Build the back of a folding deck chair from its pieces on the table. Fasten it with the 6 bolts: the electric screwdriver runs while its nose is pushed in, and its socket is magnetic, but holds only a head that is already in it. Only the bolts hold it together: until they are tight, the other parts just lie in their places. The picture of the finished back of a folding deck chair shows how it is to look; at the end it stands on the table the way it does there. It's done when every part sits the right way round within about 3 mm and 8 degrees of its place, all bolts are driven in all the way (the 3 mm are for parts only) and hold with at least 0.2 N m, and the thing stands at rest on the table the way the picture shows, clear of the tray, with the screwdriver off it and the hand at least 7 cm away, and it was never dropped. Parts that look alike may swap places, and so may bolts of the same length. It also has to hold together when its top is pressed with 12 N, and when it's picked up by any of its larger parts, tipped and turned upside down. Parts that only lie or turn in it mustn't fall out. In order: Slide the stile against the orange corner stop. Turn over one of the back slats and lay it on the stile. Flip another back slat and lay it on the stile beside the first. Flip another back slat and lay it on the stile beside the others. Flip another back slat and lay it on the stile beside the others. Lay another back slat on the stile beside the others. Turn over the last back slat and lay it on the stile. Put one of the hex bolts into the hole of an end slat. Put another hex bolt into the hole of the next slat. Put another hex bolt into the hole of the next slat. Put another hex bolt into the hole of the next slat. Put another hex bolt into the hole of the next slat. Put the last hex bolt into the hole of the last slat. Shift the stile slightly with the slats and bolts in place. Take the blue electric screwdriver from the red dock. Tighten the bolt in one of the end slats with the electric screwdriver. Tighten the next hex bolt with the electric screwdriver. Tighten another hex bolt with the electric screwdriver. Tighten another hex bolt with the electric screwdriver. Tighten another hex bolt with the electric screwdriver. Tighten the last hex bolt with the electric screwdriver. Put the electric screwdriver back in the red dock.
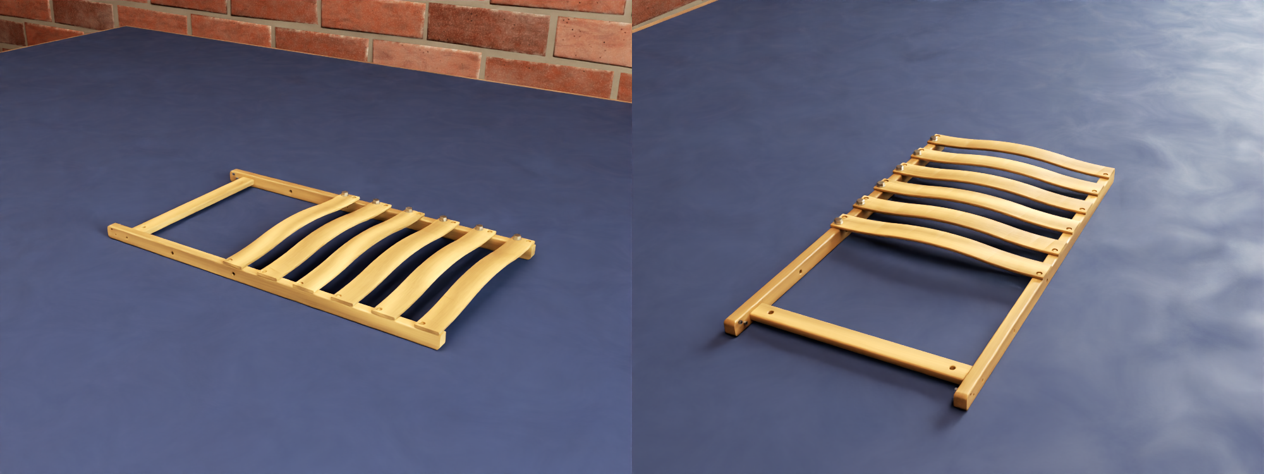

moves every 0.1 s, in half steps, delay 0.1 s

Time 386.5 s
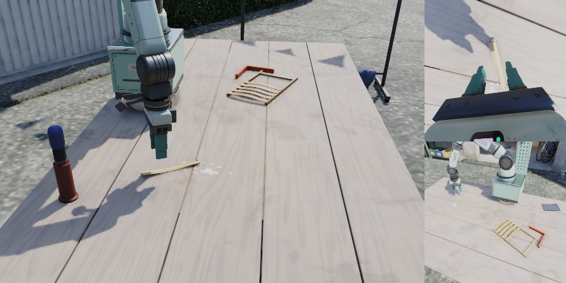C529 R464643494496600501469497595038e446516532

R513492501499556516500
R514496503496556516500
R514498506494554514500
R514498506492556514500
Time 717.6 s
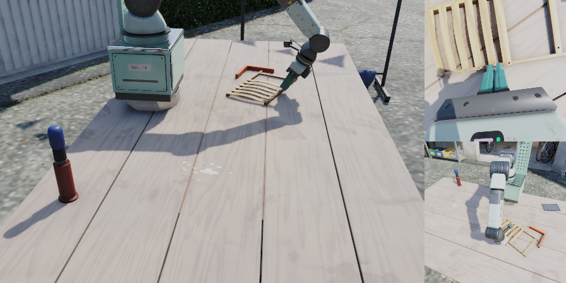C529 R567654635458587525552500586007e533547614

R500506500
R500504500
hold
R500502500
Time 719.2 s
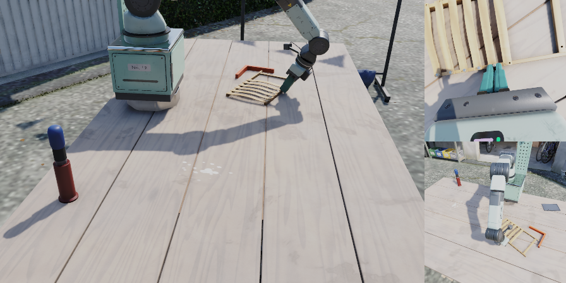C529 R567657635458587525552500586007e534549614

hold
hold
hold
hold
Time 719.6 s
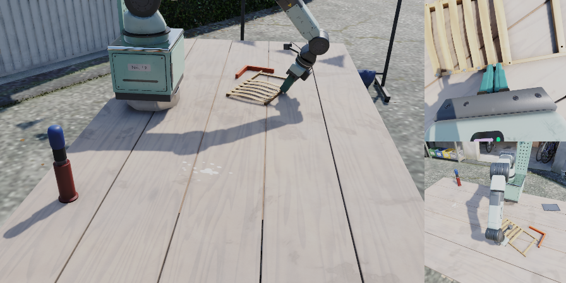C529 R567657635458587525552500586007e534549614

hold
hold
hold
hold
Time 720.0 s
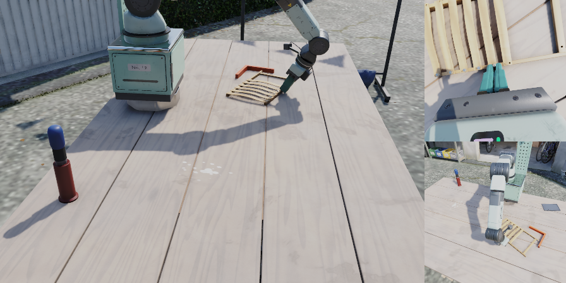C529 R567657635458587525552500586007e534549614

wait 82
R500500500500500500490
R500498500
hold
hold
R500500500500500500514
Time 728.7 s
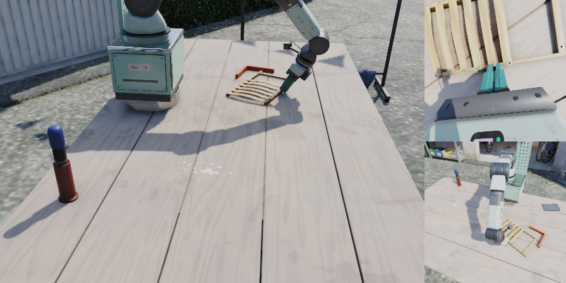C529 R567656635458587525552500586006e534548614

R500500500500500500505
hold
hold
R499492501500498500500
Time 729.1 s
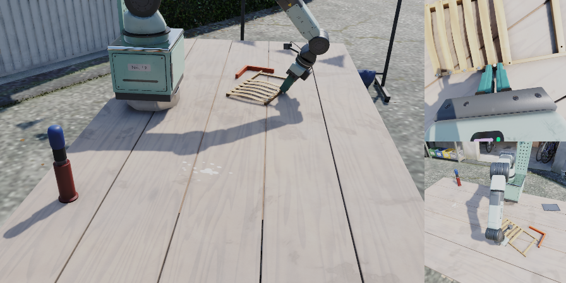C529 R567656635458587525552500586011e534548614

R497474503500494497500
R483462514500488494500
R455466534499484493500
R428476553499480493508
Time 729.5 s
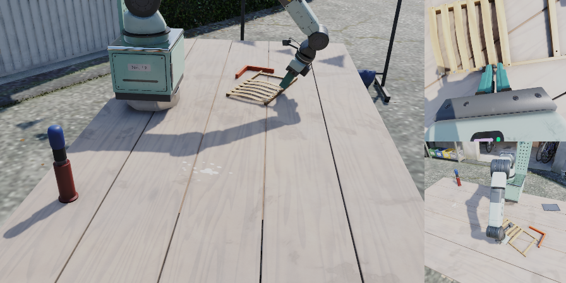C529 R566652636458588523548499588011e533543615

R418482560497480492500
R417486564497482492500
R415490565497482492500
R411494570499484493500
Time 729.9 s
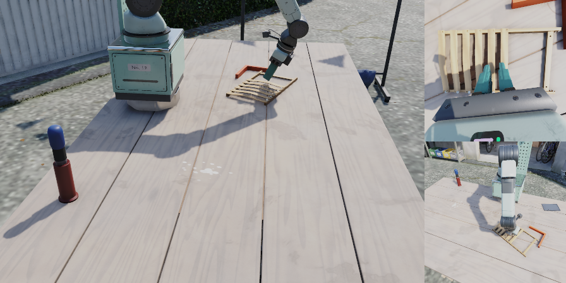C529 R550648647461591517536498593019e527529624

R410494568499484493500
R410494568499486493500
R408494570500484492500
R411498564500486492500
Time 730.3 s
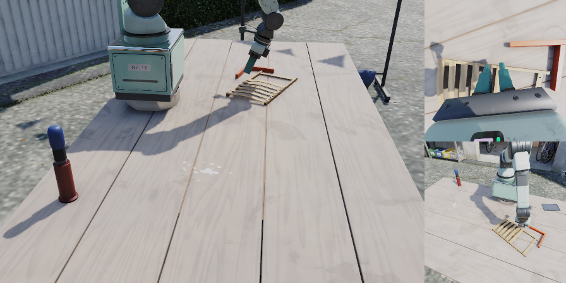C529 R531647662465593511524498597019e519520635

R408502561499486490500
R410502560499486490500
R414500564500486492500
R413502568500484492500
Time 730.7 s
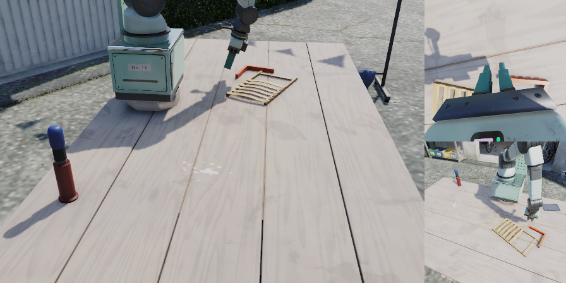C529 R512647675471595507514497599019e511515647

R414504567499484490500
R414504564500486489500
R414504567500486489500
R410506568500484489500
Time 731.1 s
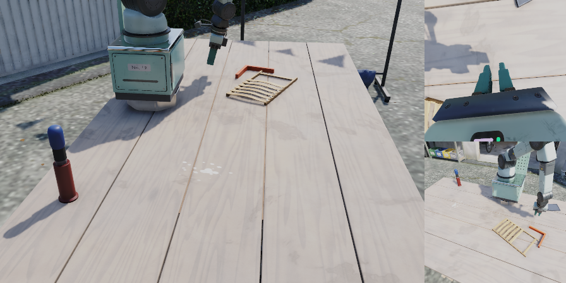C529 R494647689477597504503497600019e498513662

R411508567499482487500
R413512563500482486500
R413516565501480484500
R420520561501480484500
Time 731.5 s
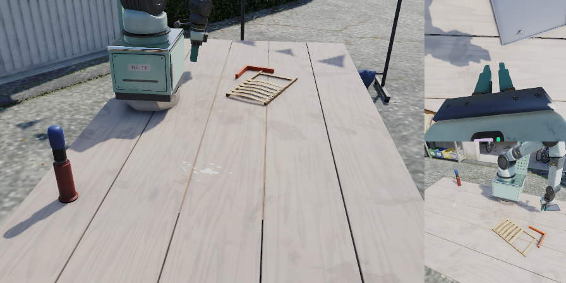C529 R476649703486599501490498599019e478513677

R431520555500480486500
R449522543500482486500
R469522528500484489500
R486518514500490492500
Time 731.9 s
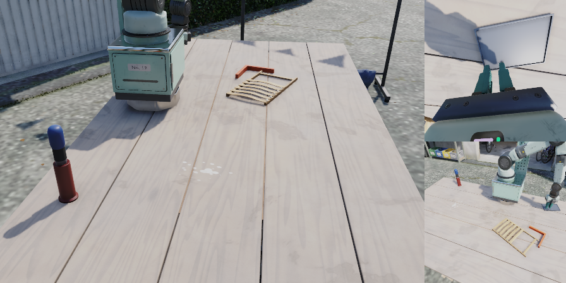C529 R461653714496600500476499597019e457517688

R497508506500496497500
R499502501
hold
hold
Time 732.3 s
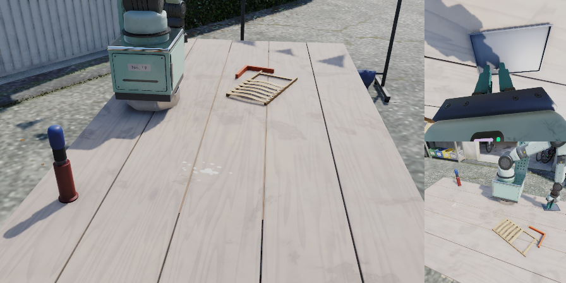C529 R459656716500600500471500596019e452520690

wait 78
R500502500
R501506501
R501512501
R503514503
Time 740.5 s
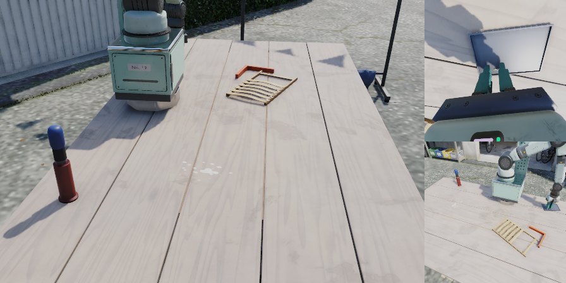C529 R459656716500600500471500596019e452520690

R501514501
R501510501
hold
hold
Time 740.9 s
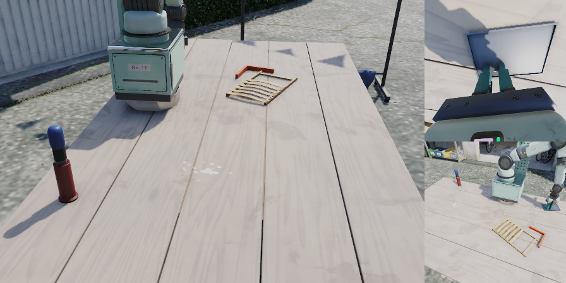C529 R460659716500600500471500596019e453523691

R500500500500500500497
hold
hold
R500500500500500500497
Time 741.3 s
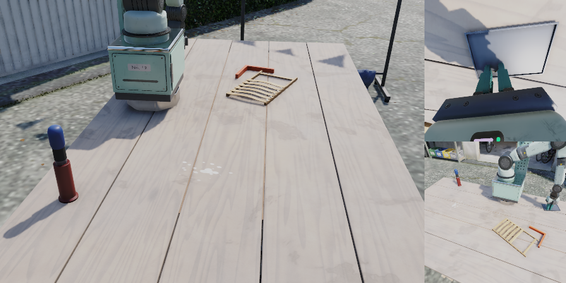C529 R460659716500600500471500596016e453523691

hold
R500500500500500500497
hold
hold
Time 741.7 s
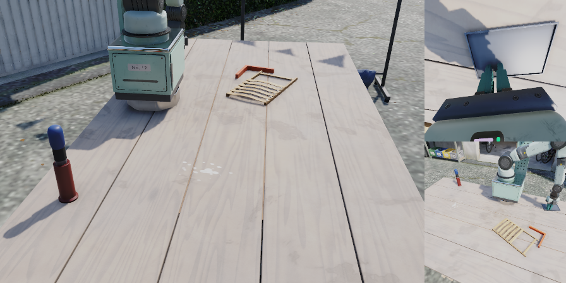C529 R460659716500600500471500596012e453523691

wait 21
R500498500
R500490500500502500500
R497480500500506500500
R496478499500514500500
R493484496500522500500
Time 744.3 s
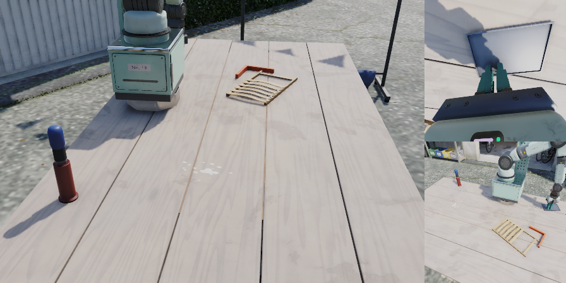C529 R459656716499600500474500597012e452521690

R490494496500528500500
R489498497500530500500
R492502500500528500500
R493504499500524500500
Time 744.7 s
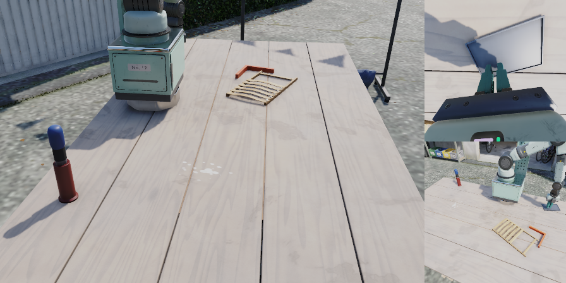C529 R458655715499600500494500600012e449519689

R496510499500518500500
R499516499500510500500
R501514499
hold
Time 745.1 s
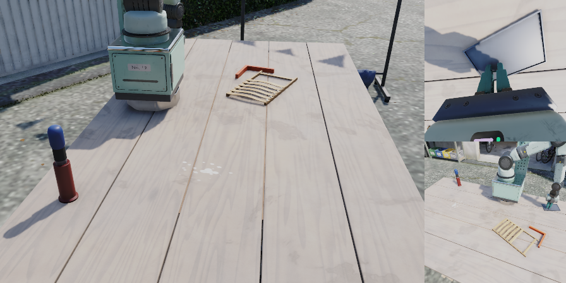C529 R457657715499600500505500600012e448521690

R500500500
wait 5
R500502500
R499504501
R499506501
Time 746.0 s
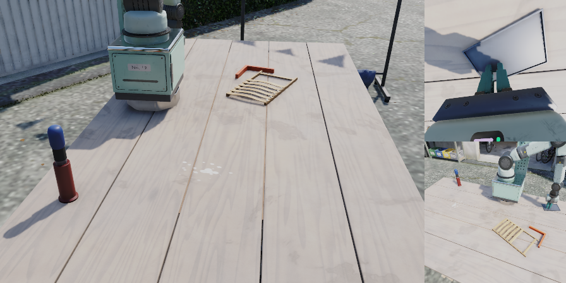C529 R457658715499600500505500600012e448521691

R499506501
R500506500
R500506500
R500504500
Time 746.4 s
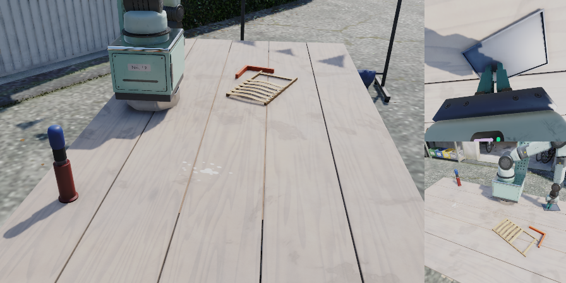C529 R457659715499600500505500600012e448523691

R500500500
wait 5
R500500500500500500507
hold
hold
hold
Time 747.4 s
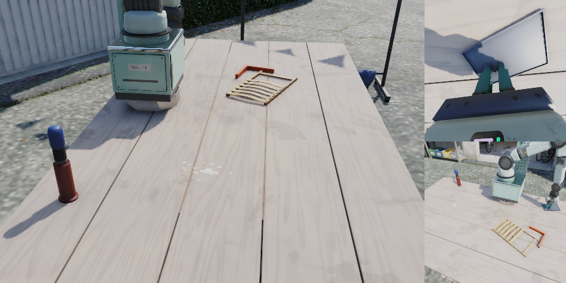C529 R457659715499600500505500600019e448523691

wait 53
R500496500499502499500
R500486500497508500500
R500476500496516501500
R499476499493530501500
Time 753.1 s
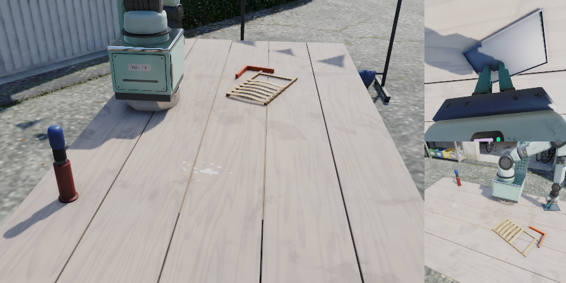C529 R457658715500600499507501600019e447522691

R499482499489542503494
R501486499484550501500
R503488500482554499500
R503488500480552497500
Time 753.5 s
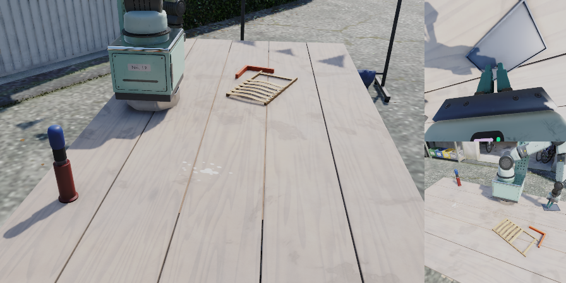C529 R457654715497600492534509593013e443521690

R503490500479550496500
R503492500477548494500
R501492499476544493500e480528511
R501492499474544489500e490528513
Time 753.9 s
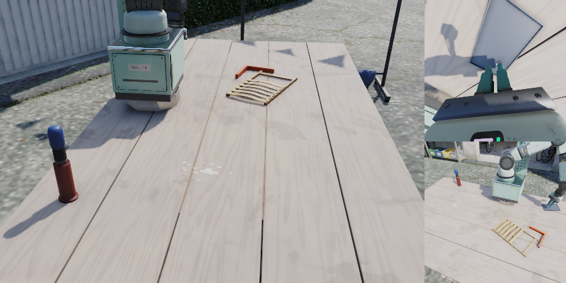C529 R457651715494597478566520572013e435525692

R501494499473544487500e499530513
R500498497470544485500e499538516
R503500497467544482500
R501500499467542479500e499554518
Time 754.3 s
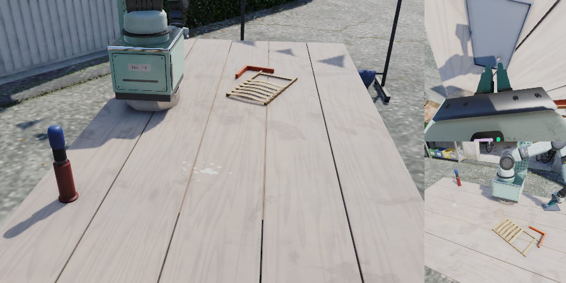C529 R458650715493592462587524543013e434532695

R500502500467540479500
R501504501465538476500
R501506501465534476500
R501508499469528478500
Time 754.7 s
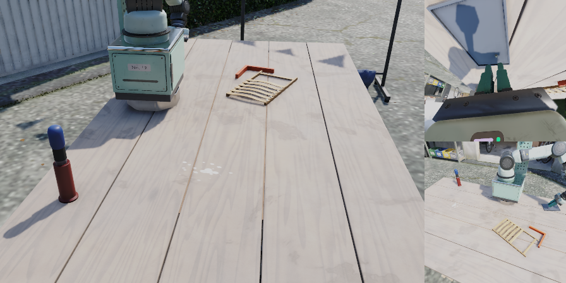C529 R458650715493581442598516510013e433544699

R500512497473522479500
R500516497480514486500
R500516497489508492500
hold
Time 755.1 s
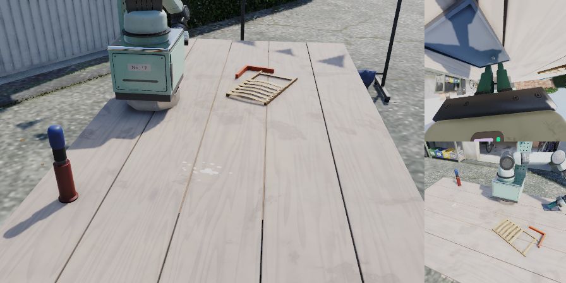C529 R458653714494570428600501492013e434558701

hold
hold
R500502500
hold
hold
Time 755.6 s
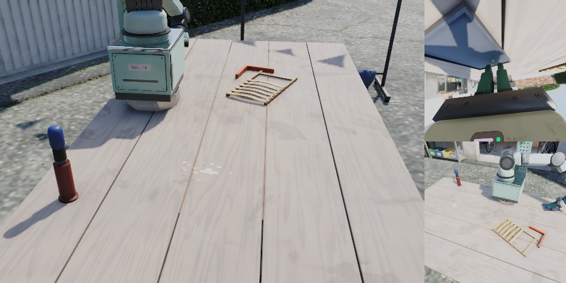C529 R458654714494568427600500491013e435560701

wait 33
R499502501
R499506501
R500508500
R500508500
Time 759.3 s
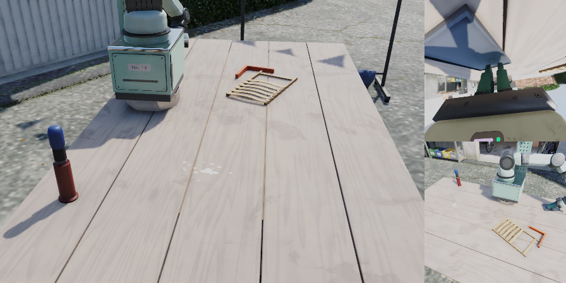C529 R458655714494568427600500491013e435561701

R500506500
R500504500
R500504500
R499504501
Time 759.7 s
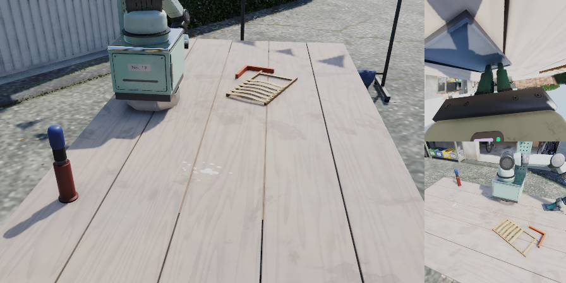C529 R458656714494568427600500491013e435562701

R497504500
R499504499
R500504500
R500500500
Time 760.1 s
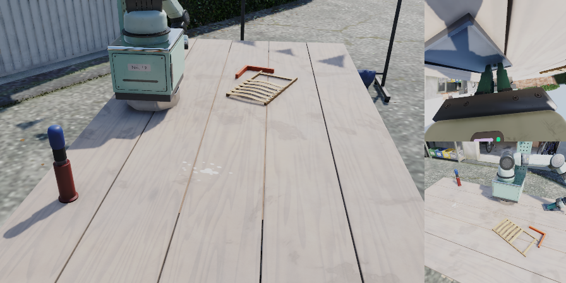C529 R457656714494568427600500491013e435562701

hold
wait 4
R500500500500500500497
R501500499500500500497
R503500500499500501497
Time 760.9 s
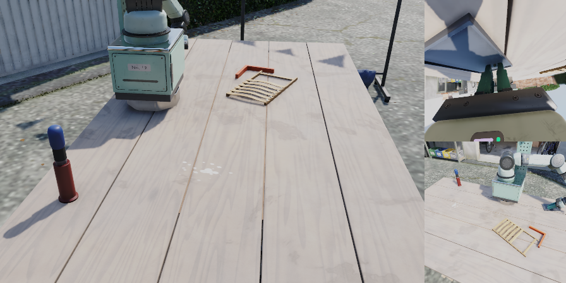C529 R457656714494568427600500491013e435562701

R501500501500500500497
R500500500500500500500
hold
hold
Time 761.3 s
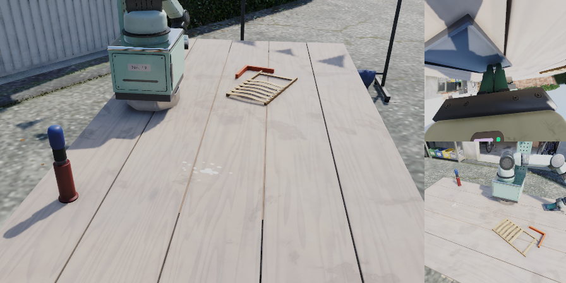C529 R458656714493568427600500491007e435563701

R500500500500500500497
hold
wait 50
R501486499503498503500
R506470497504496507500
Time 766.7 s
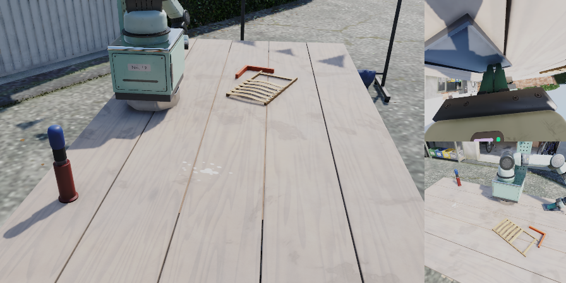C529 R458656714493568427600500491006e435563701

R524460487511494514500
R547464473516490521500
R571470460520488525500
R586478450524486527500
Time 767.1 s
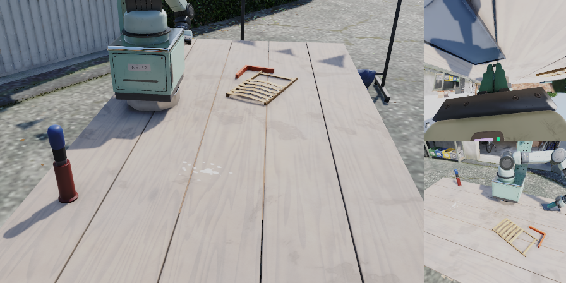C529 R463650711490573432599510496006e438551701

R593482446526486525500
R590484446524484524500
R593488443524484521500
R596492440526486520500
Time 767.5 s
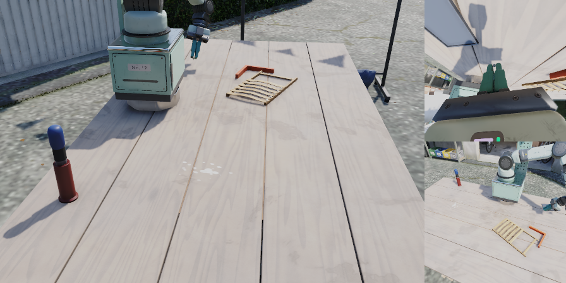C529 R481646701482581444595528509006e453537697

R595494442524486518500
R595494444526484517500
R590496446526484517500
R592498444527486515500
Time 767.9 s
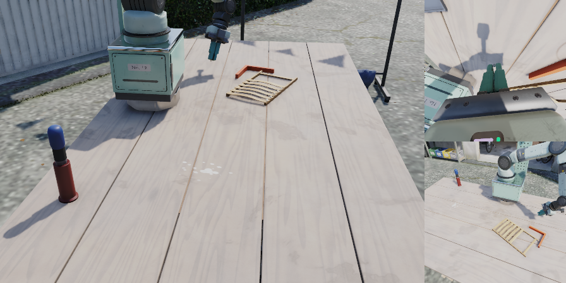C529 R501644689476587457589538525006e472529689

R593500443527486513500
R593500440527484513500
R590502440527484513500
R587504437528484511500
